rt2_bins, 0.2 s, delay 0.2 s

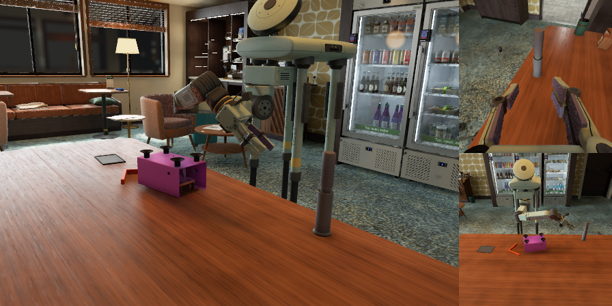R 650 484 202, -28 73 -63, 93 36 0, 62. Base. Camera 1324 1181 419, -61 -76 -24, -78 62 2

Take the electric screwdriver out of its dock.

0 117 154 124 146 133 118 124 128 128 128
